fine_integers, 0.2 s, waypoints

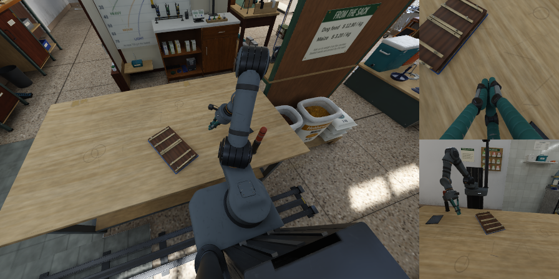R 546 -21 81, 28 40 -87, 92 14 36, 5. Base. Camera 8 148 778, 54 -16 -83, -29 -96 0
54609,-2110,8121,-18815,-23425,-7797,452,0,0,0

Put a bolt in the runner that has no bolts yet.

54565,2287,8124,-15584,-25208,-10669,0,-1,0,0
